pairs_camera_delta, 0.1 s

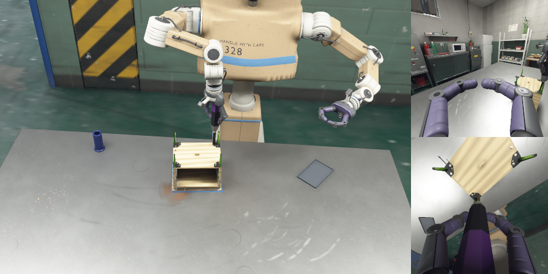R 36 -74 1802, 3 70 72, -73 -47 49, 27, tips 0 -26 146, 0 18 146. L 440 -54 1673, -74 44 -52, -68 -51 53, 5, tips 0 11 130, 0 -11 131. Base. Camera 1416, 3 -75 -66

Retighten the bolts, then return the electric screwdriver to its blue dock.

R: position x=-1 y=-1 z=+1 rotation rx=+0.1 ry=+0.2 rz=+0.3 grip=-15 thumb thumb_x=+0 thumb_y=+26 thumb_z=-11 index index_x=+0 index_y=-37 index_z=-21 | L: position x=+0 y=+0 z=+0 grip=-1 thumb thumb_x=+0 thumb_y=+0 thumb_z=+0 index index_x=+0 index_y=+0 index_z=+0 | base forward=+0 left=+0 turn_left=+0.0
